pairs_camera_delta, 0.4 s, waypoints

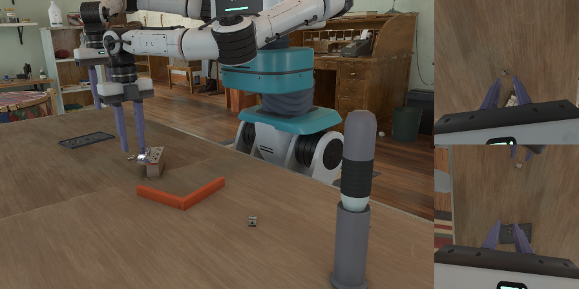R -335 -121 1095, 4 95 30, -81 21 -55, 35. L -219 0 948, 6 95 31, 82 -22 54, 35. Base. Camera 323, -5 -95 -30

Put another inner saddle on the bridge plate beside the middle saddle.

R: position x=+0 y=+0 z=+1 rotation rx=-0.6 ry=+0.1 rz=-0.3 | L: position x=-3 y=+10 z=+9 rotation rx=-0.1 ry=-0.1 rz=+0.3 | base forward=+0 left=+0 turn_left=+0.0
